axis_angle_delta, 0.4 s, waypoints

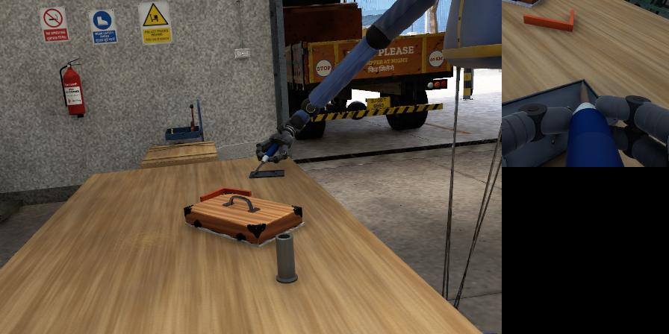R 790 -546 817, 52 70 -49, 84 -52 15, 20, tips 0 -22 157, 15 18 159, -15 22 160. Base. Camera 542 1303 1222, 16 -96 -23, -99 -15 -8

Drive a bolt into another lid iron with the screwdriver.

position: 0.2 0.3 -0.1; rotation: -0.95 0.26 -0.18 0.2; gripper: 0.5; thumb: 0.0 1.4 -0.7; index: 0.0 -1.0 -0.5; middle: 0.0 -1.6 -0.8
base: 0.0 0.0 0.0
